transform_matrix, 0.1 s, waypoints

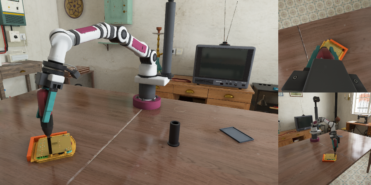R 627 -130 162, 32 -12 -94, -34 -94 0, 33. Camera 1018 343 416, -89 -34 -30, -37 93 2
matrix: 0.885 -0.339 0.318 0.627 -0.318 -0.941 -0.118 -0.130 0.339 0.003 -0.941 0.162; gripper: 0.033

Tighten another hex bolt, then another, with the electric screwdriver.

matrix: 0.885 -0.343 0.314 0.627 -0.322 -0.939 -0.119 -0.130 0.336 0.004 -0.942 0.157; gripper: 0.000
